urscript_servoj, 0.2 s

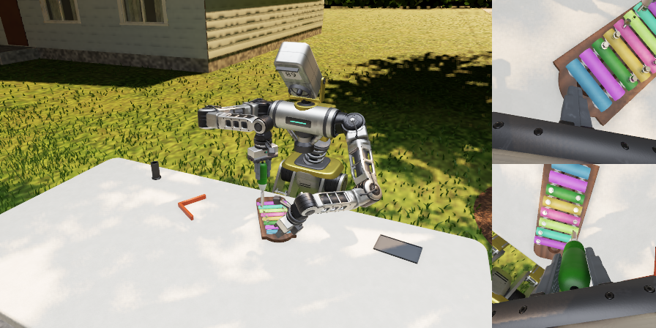R joints 96 21 -84 107 -83 96 23, 368 -24 186, 0 0 -100, 90 -43 0, 36. L joints 47 29 -42 79 -101 91 110, 483 115 29, -12 -52 -85, -97 23 0, 0. Torso joints 338. Base. Camera 1456 612 835, -75 -50 -43, -54 84 -2
servoj([1.6725, 0.3604, -1.4699, 1.8709, -1.4429, 1.6743, 0.3956]) # right
rq_move(171) # right
servoj([0.8173, 0.5000, -0.7367, 1.3870, -1.7588, 1.5896, 1.9266]) # left
rq_move(255) # left
set_torso([0.338])
set_base([0.000, 0.000, 0.0000])

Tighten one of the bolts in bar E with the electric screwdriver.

servoj([1.6693, 0.3578, -1.4723, 1.8732, -1.4461, 1.6714, 0.4000]) # right
rq_move(195) # right
servoj([0.8141, 0.4981, -0.7406, 1.3821, -1.7642, 1.5857, 1.9235]) # left
set_base([0.000, 0.000, 0.0003])
